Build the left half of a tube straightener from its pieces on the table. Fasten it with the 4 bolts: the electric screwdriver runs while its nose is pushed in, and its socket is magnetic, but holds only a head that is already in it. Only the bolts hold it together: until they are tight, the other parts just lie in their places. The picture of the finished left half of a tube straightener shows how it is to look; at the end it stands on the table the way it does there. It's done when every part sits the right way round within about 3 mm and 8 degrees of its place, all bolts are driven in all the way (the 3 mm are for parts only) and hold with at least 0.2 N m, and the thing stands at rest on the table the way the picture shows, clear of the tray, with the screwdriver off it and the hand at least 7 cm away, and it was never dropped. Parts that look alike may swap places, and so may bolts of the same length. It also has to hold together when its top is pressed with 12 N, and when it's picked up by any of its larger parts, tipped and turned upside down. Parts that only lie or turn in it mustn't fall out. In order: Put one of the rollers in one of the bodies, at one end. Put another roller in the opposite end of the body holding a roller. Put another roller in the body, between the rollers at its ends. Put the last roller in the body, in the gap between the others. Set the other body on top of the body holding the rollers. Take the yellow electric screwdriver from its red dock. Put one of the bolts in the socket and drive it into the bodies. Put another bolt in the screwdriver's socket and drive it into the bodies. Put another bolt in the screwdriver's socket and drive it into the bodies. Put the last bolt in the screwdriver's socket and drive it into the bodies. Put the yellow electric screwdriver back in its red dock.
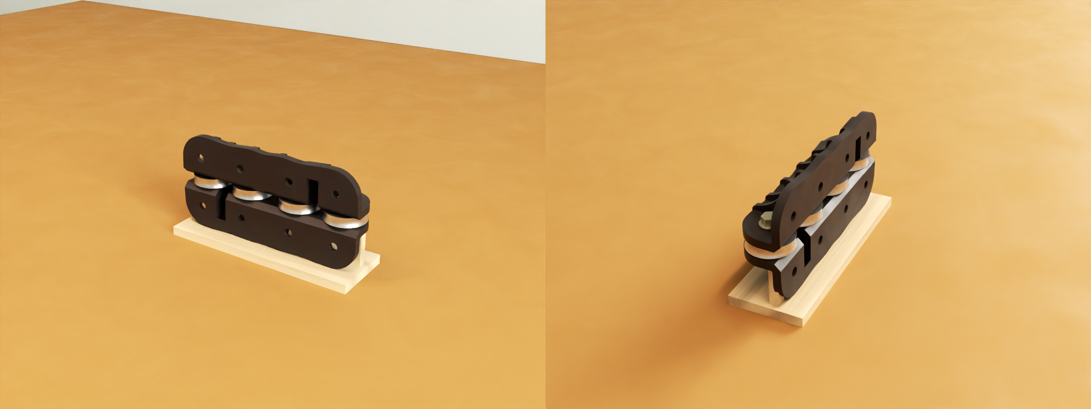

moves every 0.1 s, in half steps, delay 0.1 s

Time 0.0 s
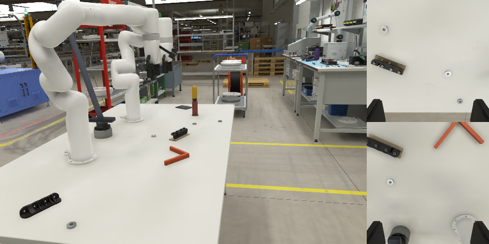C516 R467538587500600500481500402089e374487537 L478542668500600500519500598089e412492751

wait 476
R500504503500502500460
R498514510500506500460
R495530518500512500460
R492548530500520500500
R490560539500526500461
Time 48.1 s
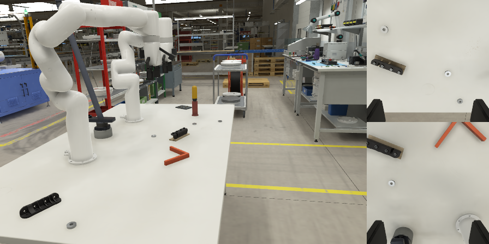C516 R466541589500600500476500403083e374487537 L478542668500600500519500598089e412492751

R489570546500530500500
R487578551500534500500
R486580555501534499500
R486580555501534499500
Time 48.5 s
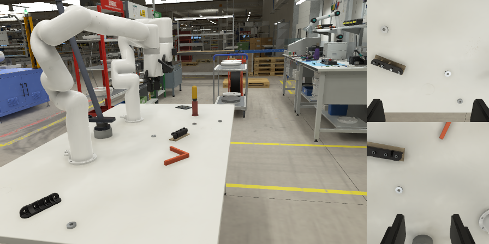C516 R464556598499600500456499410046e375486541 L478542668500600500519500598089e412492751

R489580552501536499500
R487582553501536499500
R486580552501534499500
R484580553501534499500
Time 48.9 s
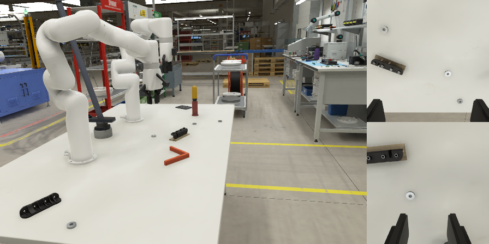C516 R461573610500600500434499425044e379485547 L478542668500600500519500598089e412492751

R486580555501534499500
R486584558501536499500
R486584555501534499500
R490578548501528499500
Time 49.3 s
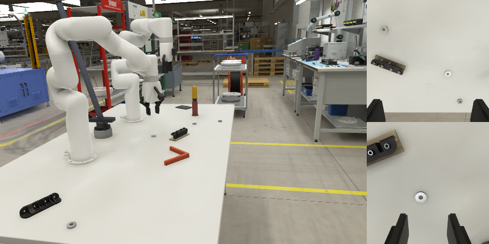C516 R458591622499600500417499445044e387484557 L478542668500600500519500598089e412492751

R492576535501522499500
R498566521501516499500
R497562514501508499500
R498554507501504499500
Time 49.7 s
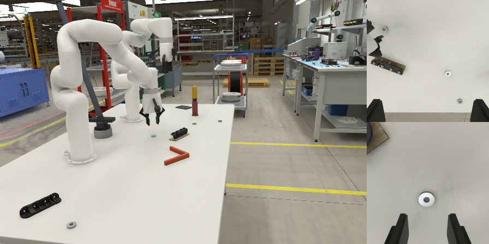C516 R457607629499600499408499460044e395486568 L478542668500600500519500598089e412492751

R500540503
R503524503
R501510501
hold
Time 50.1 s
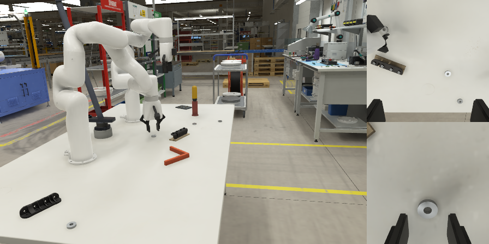C516 R457615630500600500408500462044e400488573 L478542668500600500519500598089e412492751

hold
hold
hold
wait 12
R500504500
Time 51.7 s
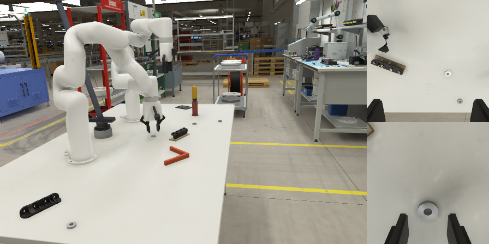C516 R456616630500600500408500462044e400488573 L478542668500600500519500598089e412492751

R500514500
R501522499
R501524499
R500522500
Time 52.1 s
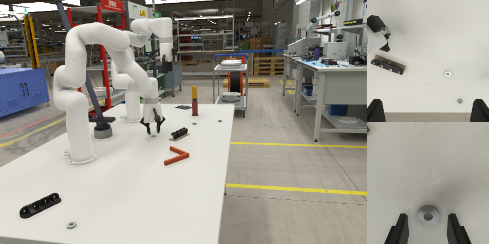C516 R457619630500600500408500462044e401489575 L478542668500600500519500598089e412492751

R499518501
R499514499
hold
hold
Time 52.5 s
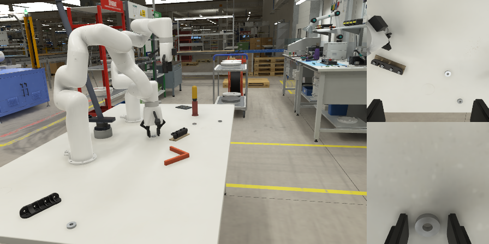C516 R457623630500600500408500462044e403490577 L478542668500600500519500598089e412492751

R500500500500500500471
hold
hold
hold
hold
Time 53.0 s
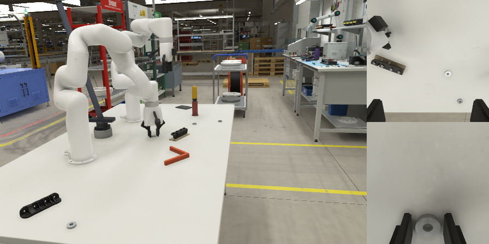C516 R457623630500600500408500462031e403490577 L478542668500600500519500598089e412492751

hold
hold
hold
hold
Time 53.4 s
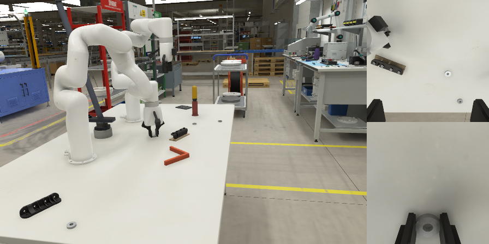C516 R457623630500600500408500462026e403490577 L478542668500600500519500598089e412492751

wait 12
R500494500 L503504500500498500460
R501482501 L510516504500496500460
R504464502 L520532509500492500460
R504444502501502499500 L531552512500486500460
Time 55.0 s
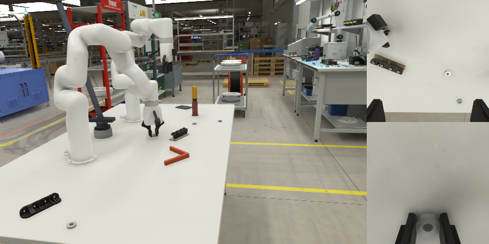C516 R457621630500600500408500462026e402490576 L479543668500600500517500598087e412492751

R513432502503510497500 L538568514500482500465
R534430504509524495500 L545578521500478500500
R556440504516538493500 L550582524499476499500
R571464505521548493500 L550586524499476499500
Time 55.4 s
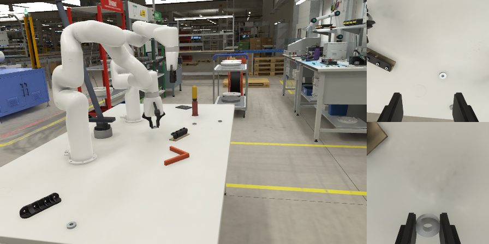C516 R460608631503600503405504470026e397487569 L487557672500600500505500600051e412491748

R573484505521552493500 L552586523499478499500
R573488505524552494500 L552584523499478499500
R575486506527552494500 L552586523499476499500
R578488503528552495500 L553586521499476499500
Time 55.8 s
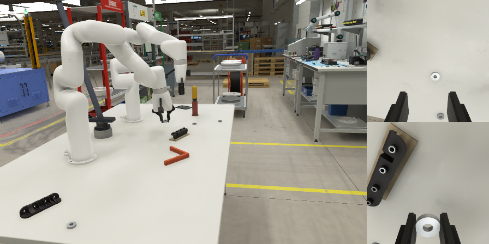C516 R475602632511598517401510508026e399487569 L497575677499600500488500599044e415488740

R575492506528548498500 L552586520499478499500
R571498505528546501500e526512522 L552586520500478497500
R558506503524538502500 L546582520500478497500
R541524502517526500500 L535578514499484499500
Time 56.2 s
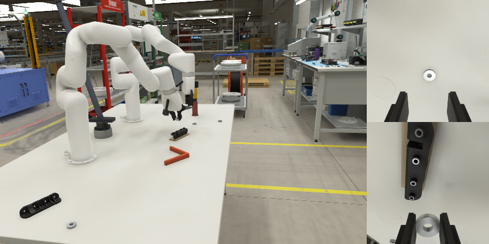C516 R491600633521593531411505545026e404489572 L508593681499600500471500596044e423485723

R523536501510514499500 L527574511499488499500
R506536500 L518570508500492497500
R501522499 L510560504
L503546503
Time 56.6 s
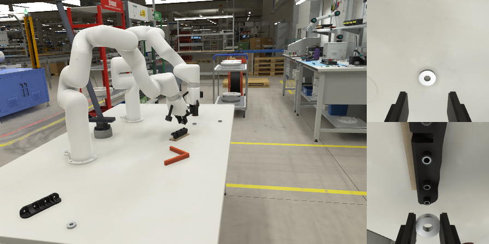C516 R497606633525590536417500556026e410492575 L514609684499600500462500592044e431488703

R500504500500502500500 L503524500
L500512497
hold
hold
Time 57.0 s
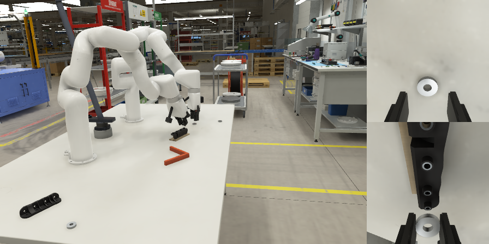C516 R497608633525590536418500557026e411493576 L515616684500600500462500592044e434490697

L500498500
hold
hold
hold
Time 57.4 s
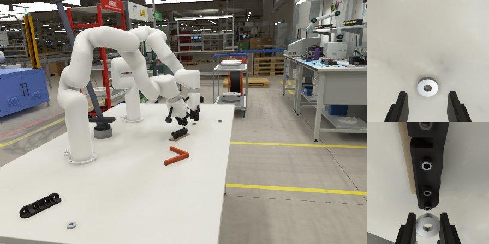C516 R497608633525590536418500557026e411493576 L515616684500600500462500592044e434490697

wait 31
R500502500
R499510499500498500500
R499516499
R499516499
R501512501
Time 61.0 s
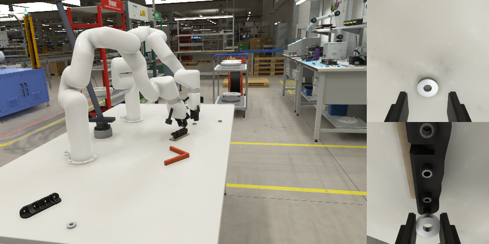C516 R497610633524590536417500556026e412493576 L515616684500600500462500592044e434490697

R501512499
R500510500
R500508500
R501506501
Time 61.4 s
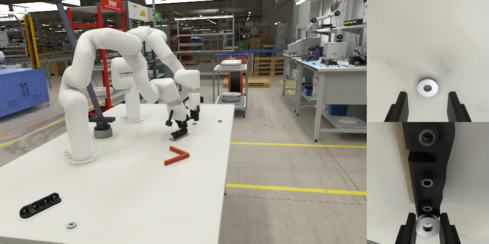C516 R497612633525590536417500556026e414494577 L515616684500600500462500592044e434490697

R501504501
R503502503
hold
R503500503499500501500
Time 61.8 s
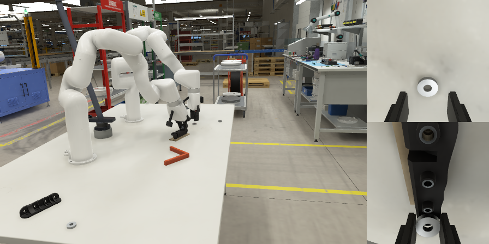C516 R498613633525590536417500556026e414495578 L515616684500600500462500592044e434490697

R504500504494500503500
R504500507490500507500
R501500507481500512500
R503500506475500518500
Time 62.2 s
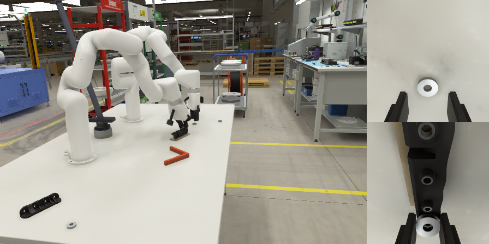C516 R498613634521593531417500556026e414495580 L515616684500600500462500592044e434490697

R501500504471500519500
R503502500470500520500
R503502500471500519500
R501504499477500516500
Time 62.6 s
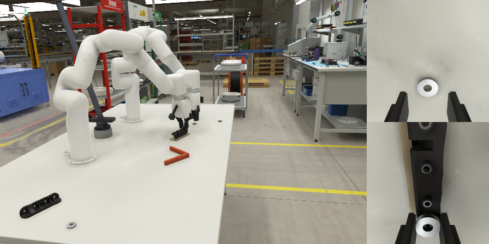C516 R499613635507599511417500556026e414498586 L515616684500600500462500592044e434490697

R500504500483500511500
R499504501490500507500
hold
R500500500499500501500
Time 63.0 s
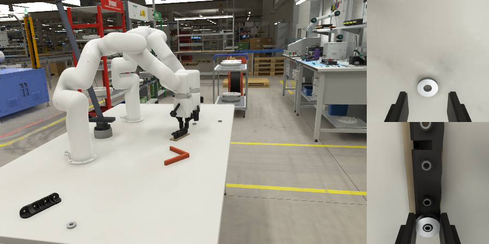C516 R499614635500600500417500556026e416502591 L515616684500600500462500592044e434490697

hold
R501500501
hold
R500500500500500500515
R500500500500500500512
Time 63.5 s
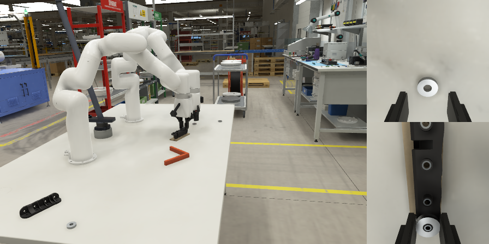C516 R499614635500600499417500556026e416503592 L515616684500600500462500592044e434490697

hold
hold
hold
hold
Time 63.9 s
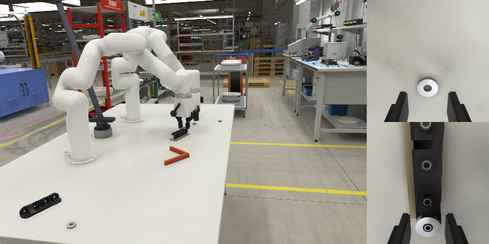C516 R499614635500600499417500556038e416503591 L515616684500600500462500592044e434490697

hold
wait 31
L500506500e500504489
L499516499
L497522497
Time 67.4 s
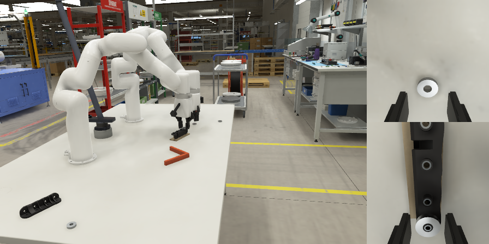C516 R499614635500600499417500556038e416503591 L515617684500600500462500592044e434490696

L499524499
L500522500
L500520500
L500512500
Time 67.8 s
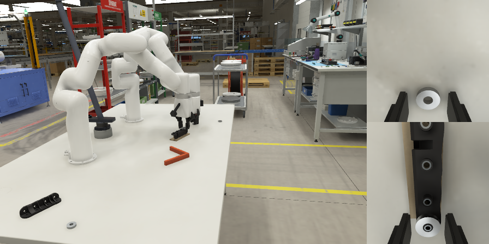C516 R499614635500600499417500556038e416503591 L514621684500600500462500593044e436492692

hold
hold
L500500500500500500471
hold
hold
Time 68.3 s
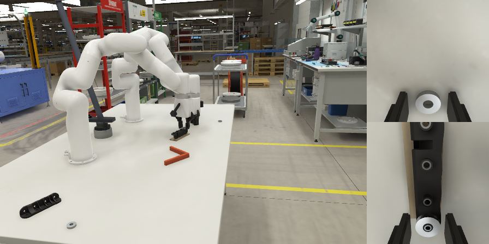C516 R499614635500600499417500556038e416503591 L515622684500600500462500592044e437493691

hold
hold
hold
hold
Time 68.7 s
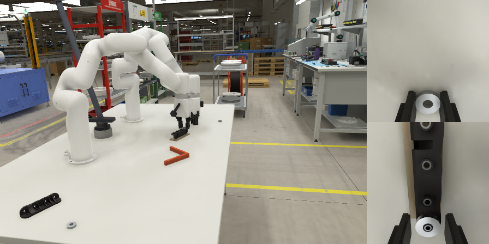C516 R499614635500600499417500556038e416503591 L515622684500600500462500592026e437493691

hold
hold
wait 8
R500498500
R500486500 L500486500
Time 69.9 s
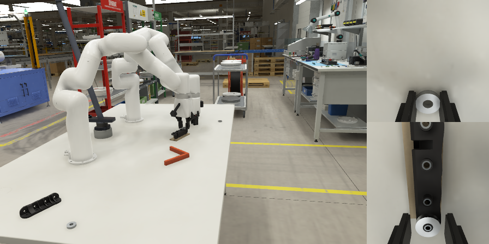C516 R499614635500600499417500556038e416503591 L515622684500600500462500592026e437493691

R501470499 L499470501
R497444491 L499444496499498499500
R492428480500500500506 L493428487499496501500
R481440454 L487426460494490506500
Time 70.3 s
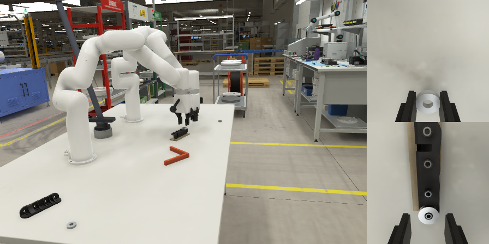C516 R498606633500600499417500556038e414500589 L514614683501600499461501592026e433490696

R468472426 L471442434490484510500
R461496407 L463462411487480512500
R463498403 L459480401485476514500
R460502400 L456490396485476514500
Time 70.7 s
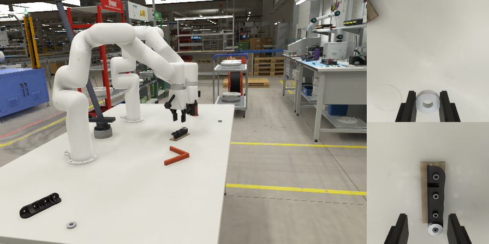C516 R492599618500600500417500556044e407492578 L508603668494599491449505586026e428486706

R462504401 L457492400485476514500
R463502403 L462490401487476515500e494506470
R457502400 L459490398487476515500
R456500401500500500500 L459492398487476515500
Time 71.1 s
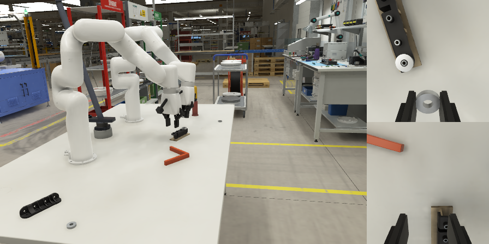C516 R483600596500600500417500556044e399487565 L499602646486597480434506575026e427487702

R456502404 L461492404487476518500
R459502398e454496434 L459494401487478518500
R463500403 L464496410488478517500
R463502400 L469514427491484514500
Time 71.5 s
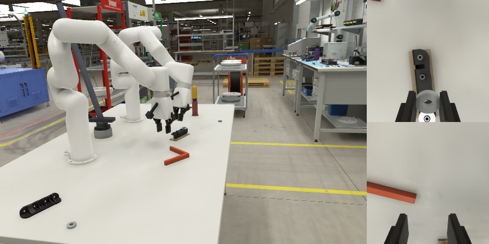C516 R475600575501600500417500556044e389485551 L490600625479593469422503562026e427489694

R459504401 L480534450494488508500e500518456
R461502404 L489540477496492504500
R460502403 L495532491
R461500404 L504516502
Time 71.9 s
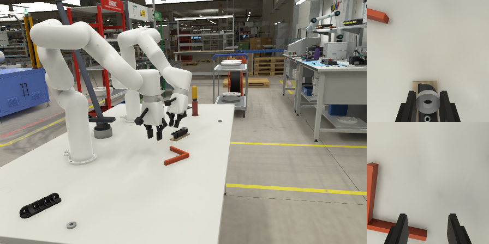C516 R466601554501600500417500556044e377486540 L486606616476590464417500556026e427493686

R461502404
R463502400 L501500501
R464502399e461512490
R463502400
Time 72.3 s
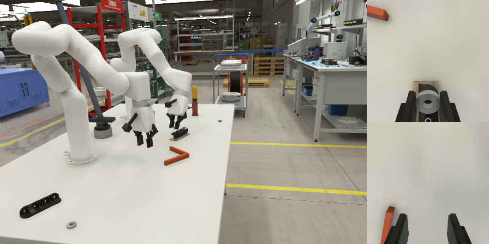C516 R458601533500600500417500556044e366489536 L486608616476590463417501556026e427493685

R463500400
R464500404
R464502401
R460504400
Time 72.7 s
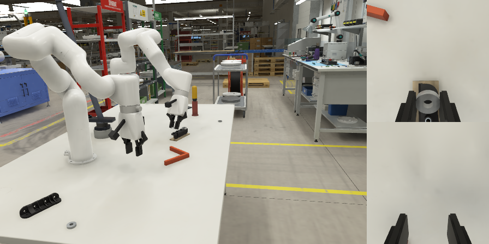C516 R450602512500600500417500556044e359491536 L486607616476590463417501556026e427493685

R459504404e494502497
R459500401
R459500401
R461502404
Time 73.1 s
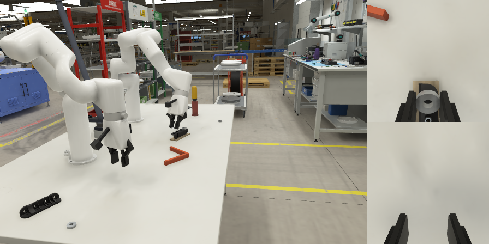C516 R441602490500600500417500556044e358492535 L486607616476590463417501556026e427493685

R461504404
R462502401e519502476
R461502404
R462502401
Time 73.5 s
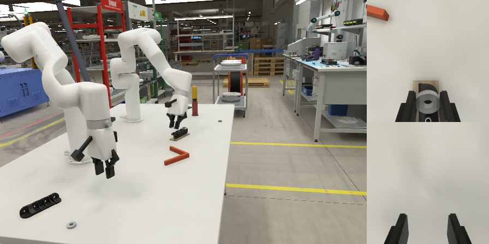C516 R433603469500600500417500556044e362491532 L486607616476590463417501556026e427493685

R466504403
R464502399
R464504404
R466510409
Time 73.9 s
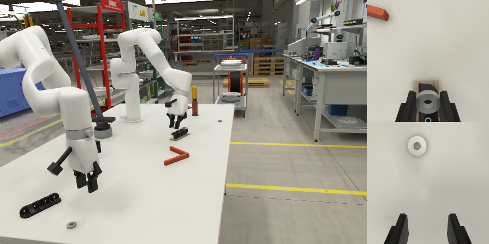C516 R425604448500600500417500556044e362496522 L486608616476590463417501556026e427493685

R469522424
R476538446
R484552466
R495548486
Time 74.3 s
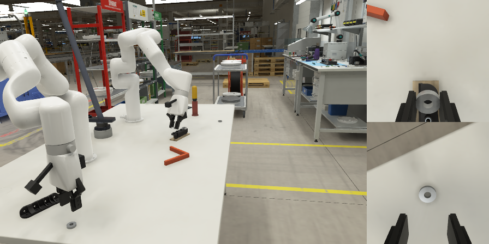C516 R418610433500600500417500556044e360504511 L486608616476590463417501556026e427493685

R500532494
R500516500
hold
hold
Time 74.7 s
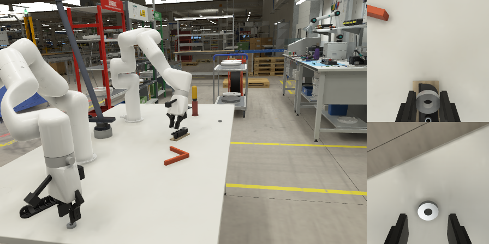C516 R418616432500600500417500556044e359508507 L486607616476590463417501556026e427493685

hold
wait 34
L500502500
L503510503500498500500
L504516504
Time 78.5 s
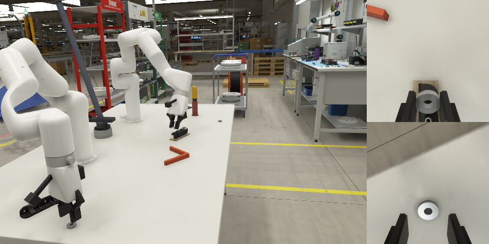C516 R418616432500600500417500556044e359508507 L486608616476590463417501556026e427493685

L501516504
L499512501
L499512501
L500510500
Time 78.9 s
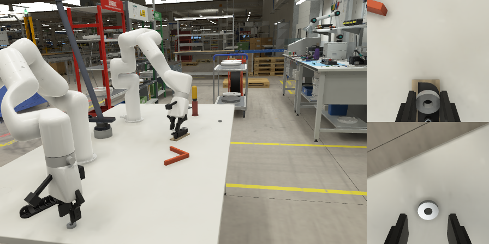C516 R418616432500600500417500556044e359508507 L486611616476590463416501555026e428494683

L500508500
L500506500
L500504500
L497502497
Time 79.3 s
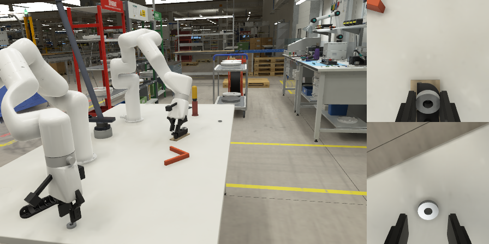C516 R418616432500600500417500556044e359508507 L486613617476590463416501555026e428495682

hold
L497500494
L497500494504500499500
L497500494509500495500
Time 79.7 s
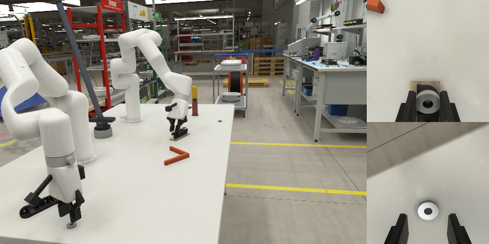C516 R418616432500600500417500556044e359508507 L486613616476590463416501555026e428495682

L497500497517500489500
L497500497526500484500
L496500496530500480500
L496502496530500480500e464510476
